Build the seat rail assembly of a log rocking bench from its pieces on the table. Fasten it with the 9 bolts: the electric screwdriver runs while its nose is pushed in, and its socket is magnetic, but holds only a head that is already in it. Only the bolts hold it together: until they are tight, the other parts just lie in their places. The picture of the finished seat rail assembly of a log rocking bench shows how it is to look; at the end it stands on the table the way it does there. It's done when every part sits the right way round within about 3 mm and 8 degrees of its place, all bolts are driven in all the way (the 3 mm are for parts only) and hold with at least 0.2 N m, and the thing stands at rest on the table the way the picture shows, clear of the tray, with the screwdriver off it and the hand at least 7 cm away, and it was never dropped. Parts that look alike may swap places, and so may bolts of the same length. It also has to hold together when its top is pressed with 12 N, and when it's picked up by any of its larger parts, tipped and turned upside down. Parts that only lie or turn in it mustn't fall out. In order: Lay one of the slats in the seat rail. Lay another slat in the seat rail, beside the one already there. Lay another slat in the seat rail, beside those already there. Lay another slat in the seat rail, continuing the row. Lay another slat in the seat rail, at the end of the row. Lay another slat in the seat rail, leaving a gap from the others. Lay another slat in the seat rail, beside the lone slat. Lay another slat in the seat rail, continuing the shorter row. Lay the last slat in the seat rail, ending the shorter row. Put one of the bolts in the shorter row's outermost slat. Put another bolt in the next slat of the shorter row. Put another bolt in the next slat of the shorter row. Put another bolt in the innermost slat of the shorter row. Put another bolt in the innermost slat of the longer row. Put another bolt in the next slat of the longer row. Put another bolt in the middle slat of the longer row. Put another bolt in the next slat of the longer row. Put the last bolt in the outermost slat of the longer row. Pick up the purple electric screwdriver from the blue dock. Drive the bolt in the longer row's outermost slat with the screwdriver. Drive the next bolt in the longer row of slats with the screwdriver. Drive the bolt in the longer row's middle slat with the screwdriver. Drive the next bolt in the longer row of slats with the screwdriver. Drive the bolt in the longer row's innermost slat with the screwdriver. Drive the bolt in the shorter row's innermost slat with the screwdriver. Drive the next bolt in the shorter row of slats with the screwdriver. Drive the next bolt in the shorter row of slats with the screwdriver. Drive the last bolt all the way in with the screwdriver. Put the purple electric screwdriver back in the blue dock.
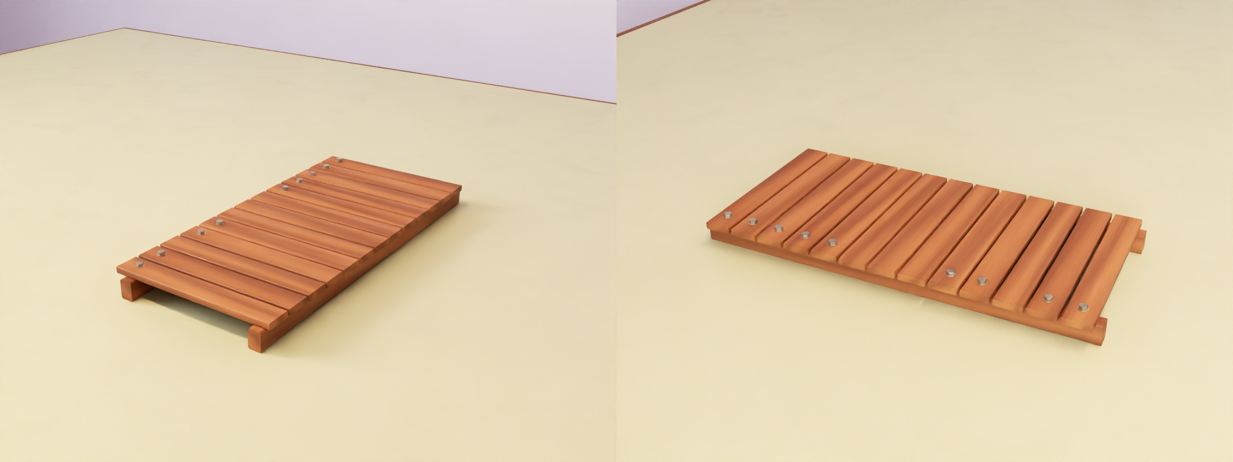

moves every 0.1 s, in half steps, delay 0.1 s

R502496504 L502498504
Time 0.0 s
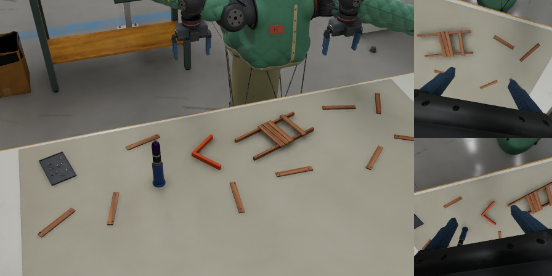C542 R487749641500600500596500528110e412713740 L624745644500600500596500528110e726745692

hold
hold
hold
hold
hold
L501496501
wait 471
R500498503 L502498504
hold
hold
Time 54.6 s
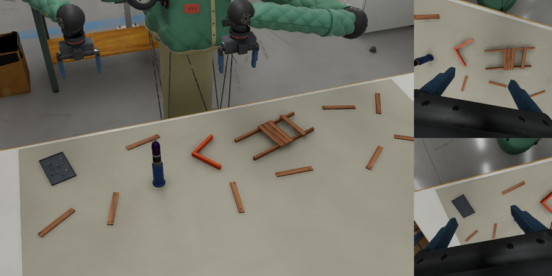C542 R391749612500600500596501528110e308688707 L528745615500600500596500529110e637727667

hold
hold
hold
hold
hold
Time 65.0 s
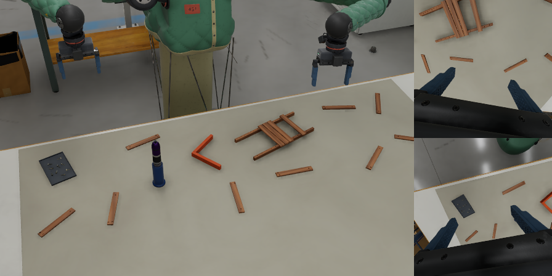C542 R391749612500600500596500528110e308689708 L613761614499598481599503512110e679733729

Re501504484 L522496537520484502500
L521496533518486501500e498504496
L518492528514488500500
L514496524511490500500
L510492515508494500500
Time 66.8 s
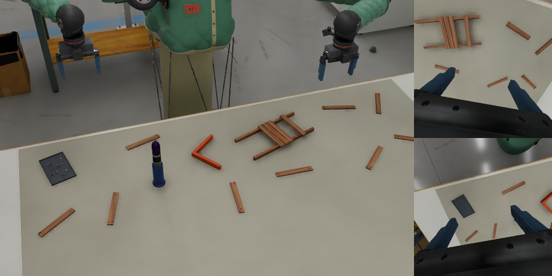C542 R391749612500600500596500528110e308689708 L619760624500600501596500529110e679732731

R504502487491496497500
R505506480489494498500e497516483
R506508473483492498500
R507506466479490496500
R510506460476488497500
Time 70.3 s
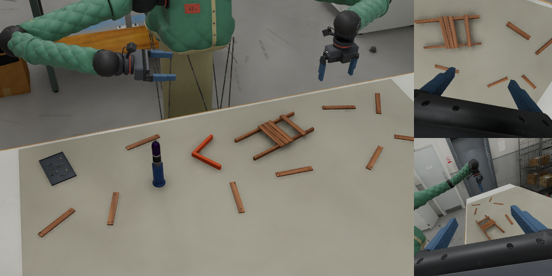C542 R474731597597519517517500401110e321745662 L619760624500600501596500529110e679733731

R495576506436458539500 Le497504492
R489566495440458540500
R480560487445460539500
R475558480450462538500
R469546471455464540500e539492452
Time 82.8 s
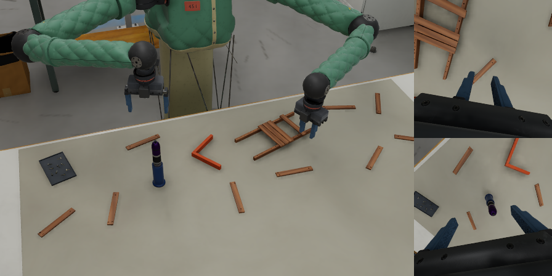C542 R451760575500600499600500493110e343731635 L591798584501600501565500424035e659749693

L469580454499560501500
L479582472497552500500
L490576488497538500500
L497562497497520500500e481528488
R502496504 L502538504
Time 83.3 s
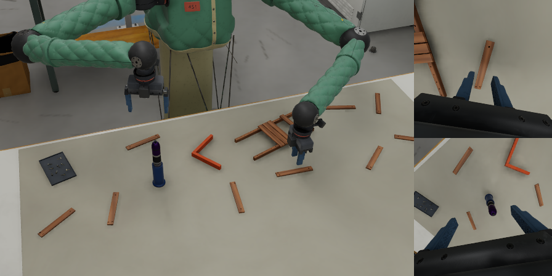C542 R451760575500600499600500493110e343731635 L584820575500600501524501403035e650757684

L503516506500500500500
hold
hold
hold
hold
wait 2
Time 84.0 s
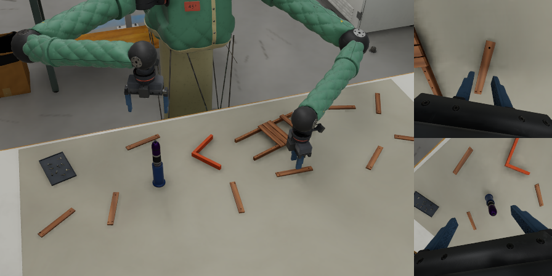C542 R451760575500600499600500493110e343731635 L584824575500600501524500403035e649758684

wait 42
L501504501
L500522500
L499536501
L499538501
L500530500499500501500
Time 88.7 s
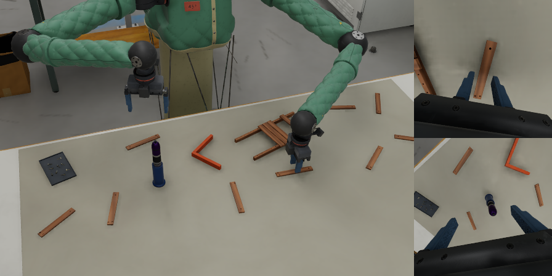C542 R451760575500600499600500493110e343731635 L584830575500600501524501403035e648761683

L500520503
L500512503
hold
hold
L501498501500500500479
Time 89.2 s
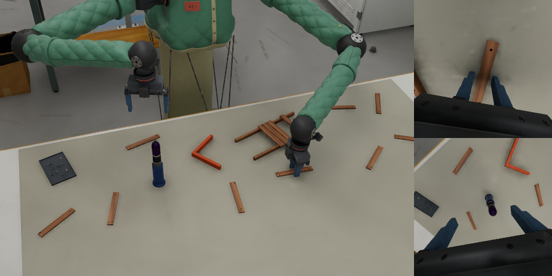C542 R451760575500600499600500493110e343731635 L584834575500600500524500403035e648764684

hold
hold
L500496503
hold
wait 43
R509496503501502499500 L501490501
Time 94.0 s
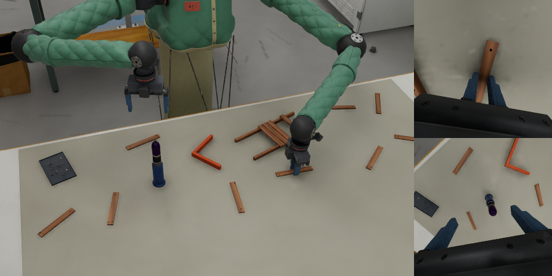C542 R451760575500600499600500493110e343731635 L584834575500600500524501403020e648764684

R535496500504508496500 L501468501
R561496499510518493460 L500440500496504504500e503478494
R579494500519534485460 L497418503486514515500
R585492500526550481460 L492406506474524525500
R586490501530554479460 L485402513464532532500
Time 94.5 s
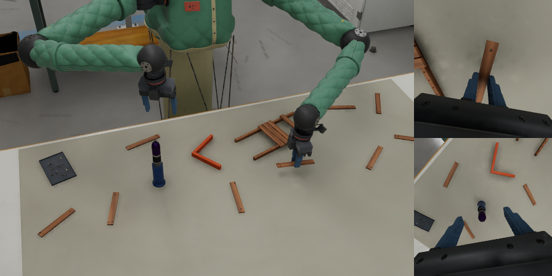C542 R465760575509599509596493473072e350733629 L583821575493600494517495402020e651759686

R584488501532552481472 L478406518460534534500e543506562
R582490500536552482500 L477406522456534533500
R582492497541552486500 L474406525453534530500
R583492496545552487500e556522467 L471404531450532530500
R583490496545548490500 L469404534449530529500e529522566
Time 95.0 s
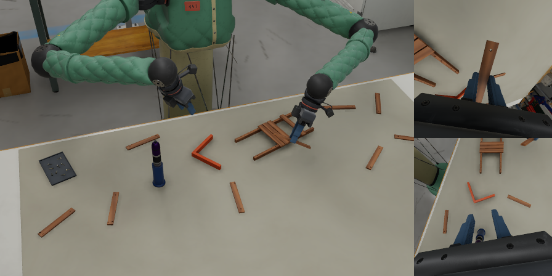C542 R487758574534589531570498429036e362738621 L577796580460584465493459409020e664760705

R582490497546546491500 L470404535446528526500
R582488500549544494500 L473404535443526523500
R579492497551542495500 L473408538441522522500
R579490495554540498500 L473406535440518520500
R578488496555536500500 L470406532438516519500e501540540
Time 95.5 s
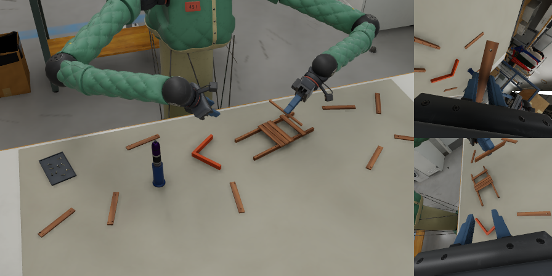C542 R510756573555568549536533413036e374743615 L570771589434549442488418444020e672765724

R578488496557532501500 L464408527440514518500
R576488495558530502500 L455416513441508516500
R575488496560526504500 L450436497448504514500
R578488496562522504500 L451462485461502513500
R576488497564520505500e573532483 L464484480476500508500
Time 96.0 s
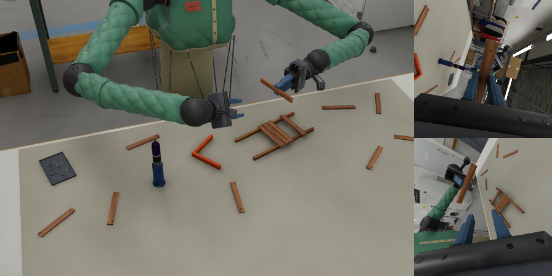C542 R531753571569539561513577437036e389751610 L559750592425507435498400492020e670777729

R575486502564516508500 L480494487
R574484512564512508500 L490496499497500500500
R572486526562508506500
R565488533554506507500
R551492534533504503500
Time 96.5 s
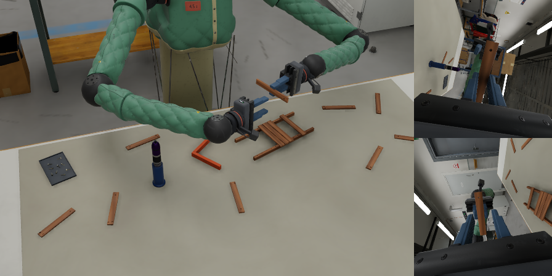C542 R552750573575506566501600490036e404759607 L556750589425500434500400500020e665783726

R531492526513502501500
R513496515
hold
hold
hold
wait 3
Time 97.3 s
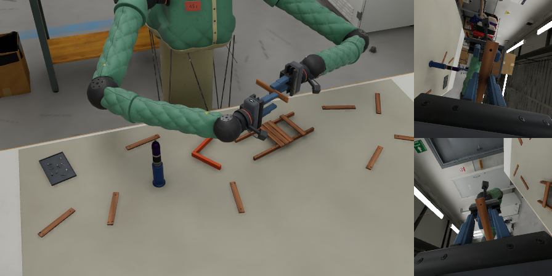C542 R558750578575500566500600500036e408762607 L556750589425500434500400499020e665783726

R497496503
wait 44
R507496510
R520496519
R525496523
R519496521
R509498514
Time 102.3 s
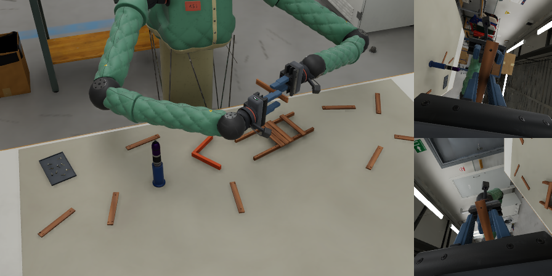C542 R562749581575500566500600500036e410763607 L556750589424500434500400499020e665784726

R502498507
hold
R497496503500500500480
R497496503e511498497
hold
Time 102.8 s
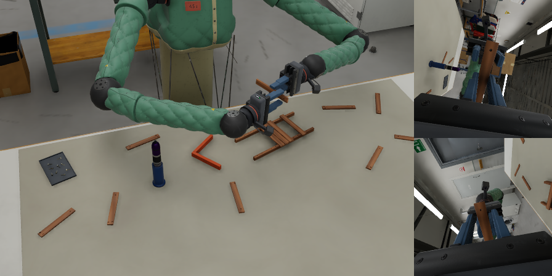C542 R563750582575500566500600500036e411763607 L556750589424500434500400499020e665783726

hold
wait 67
L496496502500500500516
hold
hold
hold
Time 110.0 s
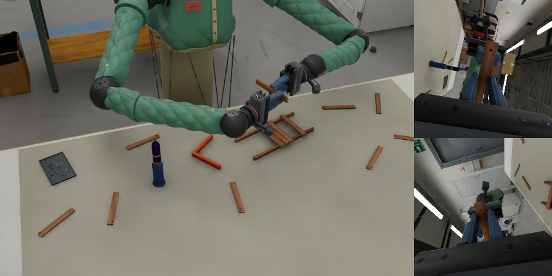C542 R563750582575500566499600500020e411762607 L556750589424500434500400499034e665784726

L499498501
R484498491499500501500 L512498514501500499500
R464504477495500506500 L531500532506500497500e517488532
R461530489484502518500 L553510552518500492500
R474562516471502533500 L566524564532498489500
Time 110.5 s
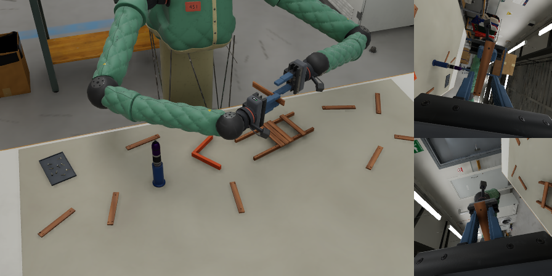C542 R559751579575505565496600497020e409761607 L561751593425504435499400496036e668782730

R494584541463504545500 L575538573538496486500
R510588553462504549500 L575548573540496483500
R516588559461504551500 L572552570542496484500e531438567
R516588559459504549500 L573552565542494484500
R512586558461504548500e548402484 L571550564540492483500
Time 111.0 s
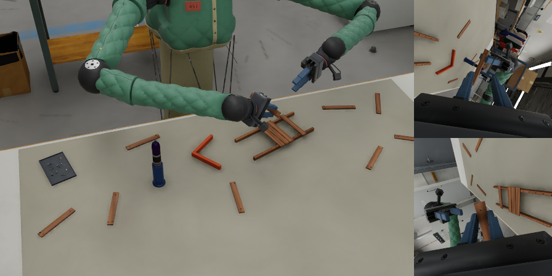C542 R560775592565555553456583467020e404743605 L582763612430537439487409460036e680763753

R512584558461504548500 L570550566539490482500
R510582556459506549500 L572550567539488482500e510458548
R513580556459506549500 L573550568539488482500
R510582548459506547500 L573554571539488482500
R506590541459506547500 L576554574538486480500
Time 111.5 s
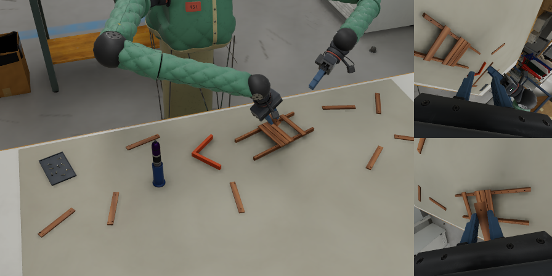C542 R565798606533592523425540447020e421714602 L602778630444567451481432429036e684749771

R499590527463504542500 L576552574537484478500
R495582514469504536500 L575550573535482478500
R495566506481504523500 L574550570535482478500
R497546503492502509500 L573550571535482478500
R497526500 L574550570533482476500
